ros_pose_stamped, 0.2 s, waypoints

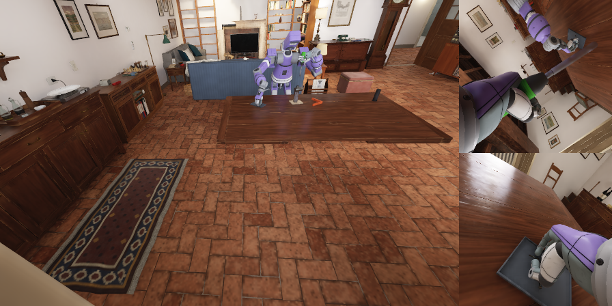R 715 -348 761, 2 3 -100, 83 -56 0, 2, tips 17 34 106, 18 60 108, 7 43 74, -10 40 66. L 679 26 1172, 94 -33 -10, 34 94 9, 0, tips 14 -39 123, 18 -47 124, 7 -40 76, -10 -39 73. Base. Camera 2652 -482 1571, -80 -9 -59, -7 100 -5
right_pose: {position: {x: 0.7145, y: -0.3480, z: 0.7614}, orientation: {x: -0.882, y: -0.470, z: -0.017, w: 0.007}}
right_gripper: {position: 0.0023}
right_thumb: {thumb_x: 0.0174, thumb_y: 0.0341, thumb_z: 0.1063}
right_index: {index_x: 0.0182, index_y: 0.0596, index_z: 0.1076}
right_middle: {middle_x: 0.0066, middle_y: 0.0432, middle_z: 0.0744}
right_ring: {ring_x: -0.0099, ring_y: 0.0404, ring_z: 0.0657}
left_pose: {position: {x: 0.6786, y: 0.0256, z: 1.1719}, orientation: {x: 0.158, y: 0.726, z: -0.084, w: 0.664}}
left_gripper: {position: 0.0000}
left_thumb: {thumb_x: 0.0139, thumb_y: -0.0394, thumb_z: 0.1229}
left_index: {index_x: 0.0176, index_y: -0.0470, index_z: 0.1242}
left_middle: {middle_x: 0.0066, middle_y: -0.0401, middle_z: 0.0759}
left_ring: {ring_x: -0.0096, ring_y: -0.0387, ring_z: 0.0733}
base: {forward: 0.0000, left: 0.0000, turn_left: 0.000}

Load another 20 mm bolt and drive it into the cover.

right_pose: {position: {x: 0.7144, y: -0.3478, z: 0.7610}, orientation: {x: -0.881, y: -0.472, z: -0.016, w: 0.007}}
right_gripper: {position: 0.0016}
right_thumb: {thumb_x: 0.0171, thumb_y: 0.0349, thumb_z: 0.1066}
right_index: {index_x: 0.0182, index_y: 0.0595, index_z: 0.1075}
right_middle: {middle_x: 0.0066, middle_y: 0.0432, middle_z: 0.0746}
right_ring: {ring_x: -0.0099, ring_y: 0.0404, ring_z: 0.0658}
left_pose: {position: {x: 0.6786, y: 0.0258, z: 1.1728}, orientation: {x: 0.156, y: 0.729, z: -0.080, w: 0.662}}
left_thumb: {thumb_x: 0.0227, thumb_y: -0.0653, thumb_z: 0.1109}
left_index: {index_x: 0.0224, index_y: -0.0225, index_z: 0.1108}
left_middle: {middle_x: 0.0069, middle_y: -0.0409, middle_z: 0.0709}
left_ring: {ring_x: -0.0097, ring_y: -0.0405, ring_z: 0.0660}
base: {forward: 0.0004, left: 0.0007, turn_left: 0.000}
